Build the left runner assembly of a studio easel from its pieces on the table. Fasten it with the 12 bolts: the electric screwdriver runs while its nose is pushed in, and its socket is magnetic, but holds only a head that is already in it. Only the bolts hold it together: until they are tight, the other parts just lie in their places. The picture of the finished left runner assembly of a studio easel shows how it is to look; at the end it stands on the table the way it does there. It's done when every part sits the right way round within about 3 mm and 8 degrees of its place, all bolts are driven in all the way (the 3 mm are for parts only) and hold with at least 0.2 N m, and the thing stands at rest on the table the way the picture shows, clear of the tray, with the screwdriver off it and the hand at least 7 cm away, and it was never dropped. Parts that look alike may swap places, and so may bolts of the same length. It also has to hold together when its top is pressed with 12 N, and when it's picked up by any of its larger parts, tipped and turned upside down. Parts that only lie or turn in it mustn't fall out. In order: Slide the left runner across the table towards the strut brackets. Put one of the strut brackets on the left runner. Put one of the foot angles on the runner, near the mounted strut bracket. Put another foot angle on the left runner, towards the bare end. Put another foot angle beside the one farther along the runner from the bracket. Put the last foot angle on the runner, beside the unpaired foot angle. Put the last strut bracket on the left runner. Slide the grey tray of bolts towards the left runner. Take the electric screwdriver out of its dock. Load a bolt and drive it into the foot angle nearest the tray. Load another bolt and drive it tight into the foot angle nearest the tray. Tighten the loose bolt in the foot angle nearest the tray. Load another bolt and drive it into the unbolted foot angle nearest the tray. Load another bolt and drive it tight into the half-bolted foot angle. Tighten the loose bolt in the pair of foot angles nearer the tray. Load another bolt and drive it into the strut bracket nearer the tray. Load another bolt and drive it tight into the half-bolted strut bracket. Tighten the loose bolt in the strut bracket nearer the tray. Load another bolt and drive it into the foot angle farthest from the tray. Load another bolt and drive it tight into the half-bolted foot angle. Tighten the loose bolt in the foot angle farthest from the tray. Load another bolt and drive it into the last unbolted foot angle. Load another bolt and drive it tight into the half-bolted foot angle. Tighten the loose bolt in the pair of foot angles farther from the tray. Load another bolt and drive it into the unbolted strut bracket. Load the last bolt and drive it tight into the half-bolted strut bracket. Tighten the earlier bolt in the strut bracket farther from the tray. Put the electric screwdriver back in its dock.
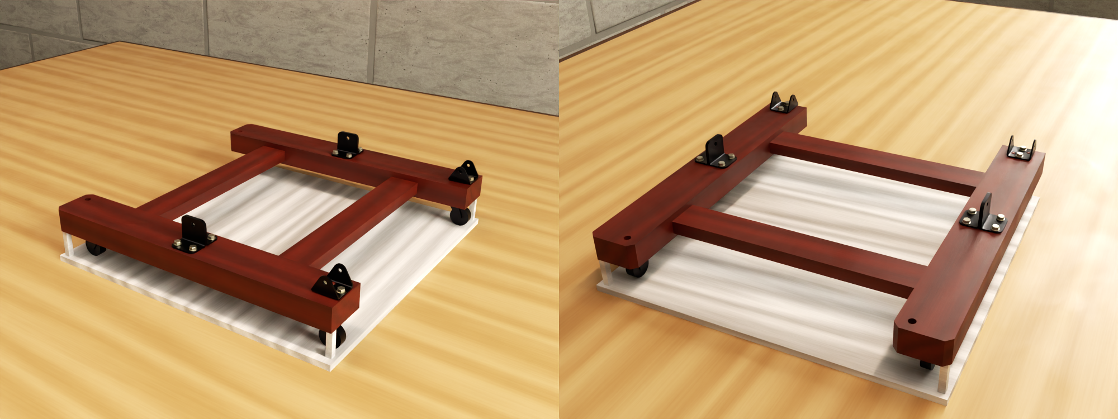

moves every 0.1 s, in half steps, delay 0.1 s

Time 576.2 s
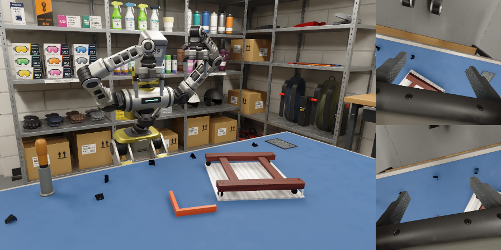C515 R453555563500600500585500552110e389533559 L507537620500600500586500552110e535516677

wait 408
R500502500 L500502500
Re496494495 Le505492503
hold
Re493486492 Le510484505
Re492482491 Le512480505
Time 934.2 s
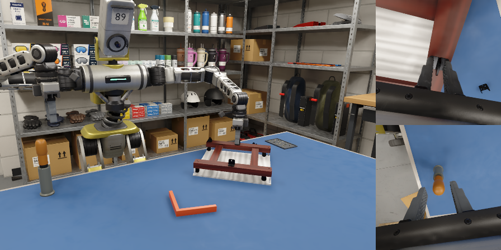C515 R381563481501600500558499418042e316530503 L557613576500600500526500596019e528537638

L500478500
L500468500500500500512
L500462500
L502460499500500500505
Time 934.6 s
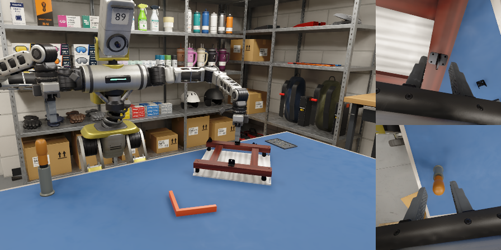C515 R381563481501600500558499418042e316530502 L557608576500600500526500596041e528536640

L500466500
L500476500
L500486500
hold
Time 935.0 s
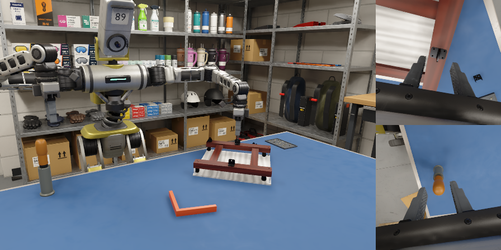C515 R381563481501600500558499418042e316530502 L557601576501600500526500596046e527535641

hold
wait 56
L503500503500498500500
L509500511500494500500
L518502521500488500500
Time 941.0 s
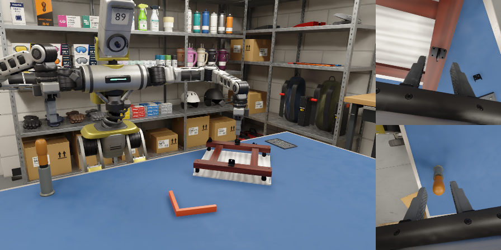C515 R381563481501600500558499418042e316530503 L558601576500600500526500597046e527535641

L530506535500478500500
L542510545500470500503
L550514557500464500500
L555518563500462500497
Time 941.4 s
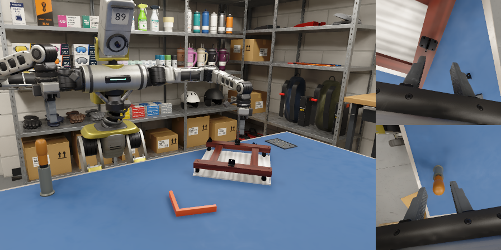C515 R381563481501600500558499418042e316530503 L564602583500600500510500599048e526536644

L555524563500462500500
L554530562500462500497
L553534560500464500500
L547534554499466498500
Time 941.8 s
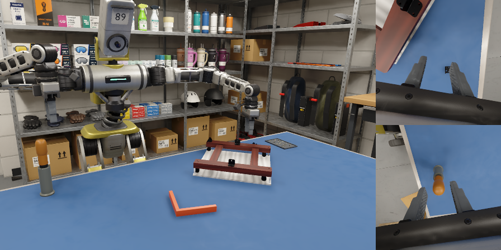C515 R381563481501600500558499418042e316530503 L576607597499600500481500598042e525538646

L541530547500470497500
L533524538502476499500
L524516524502484499500
L515510514500492500500
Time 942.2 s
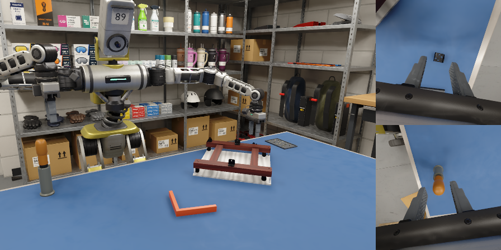C515 R381563481501600500558499418042e316530503 L586614608500600500459500591042e526539644

hold
hold
hold
L500500500
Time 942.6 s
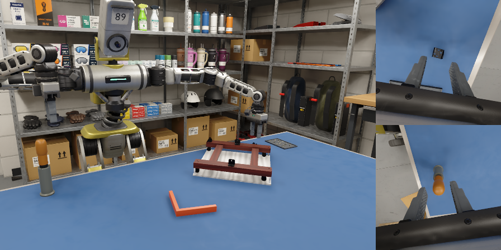C515 R381563481501600500558499418042e316530503 L587615610500600500456500590042e527539642

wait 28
L500504500500500500503
L500510500
L500520500500502500497
L502532499500504500500
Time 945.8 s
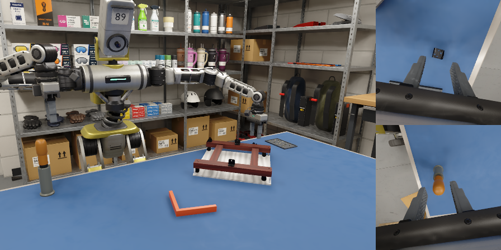C515 R381563481501600500558499418042e316530503 L587616610500600500456500590045e527539642

L503538500500504500497
L500536500500504500500
L500528500
L500518500
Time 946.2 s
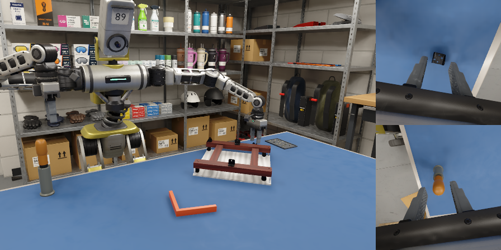C515 R382563481501600500558499418042e316530503 L588624609500600500458500591040e528541639

L500510500
hold
hold
L500500500500500500497
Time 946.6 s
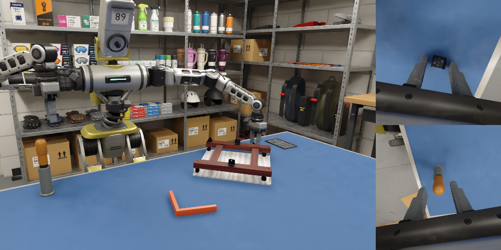C515 R381563481501600500558499418042e316530503 L588626609500600500459500591040e528542638

hold
L500500500500500500497
hold
L500500500500500500497
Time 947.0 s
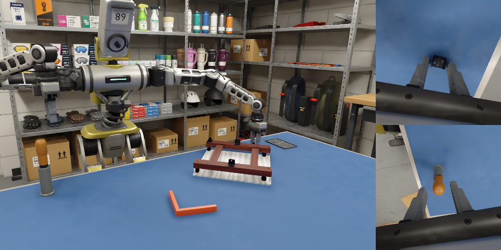C515 R381563481501600500558499418042e316530503 L588626609500600500459500591034e528542638

hold
L500500500500500500497
hold
L500500500500500500497
